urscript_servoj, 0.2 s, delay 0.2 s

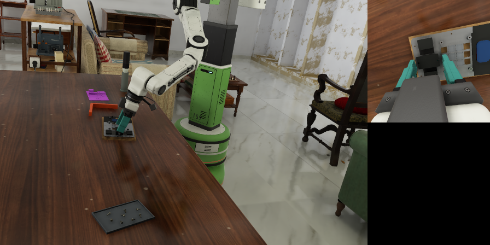R joints -53 65 97 52 -89 -56 48, 923 155 46, 24 -23 -94, -69 -73 0, 62. Torso joints 485. Base. Camera 1956 1091 629, -79 -49 -36, -56 82 13
servoj([-0.9329, 1.1360, 1.6942, 0.9023, -1.5593, -0.9689, 0.8376])
rq_move(87)
set_torso([0.485])
set_base([0.000, 0.000, 0.0000])

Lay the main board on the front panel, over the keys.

servoj([-0.9722, 1.1971, 1.7834, 1.1644, -1.4649, -0.9713, 0.5420])
rq_move(103)
set_torso([0.487])
